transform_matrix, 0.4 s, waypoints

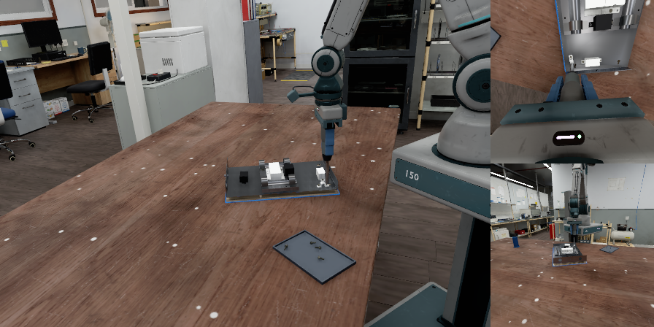R 227 -281 129, -1 0 -100, -51 -86 1, 34. Base. Camera 864 394 497, -45 -80 -40, -85 52 -7
matrix: 0.861 -0.509 -0.008 0.227 -0.509 -0.861 -0.003 -0.281 -0.006 0.007 -1.000 0.129; gripper: 0.034
base: 0.000 0.000 0.000

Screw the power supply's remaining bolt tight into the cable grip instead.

matrix: 0.861 -0.508 -0.004 0.226 -0.508 -0.861 0.000 -0.280 -0.003 0.002 -1.000 0.126; gripper: 0.000
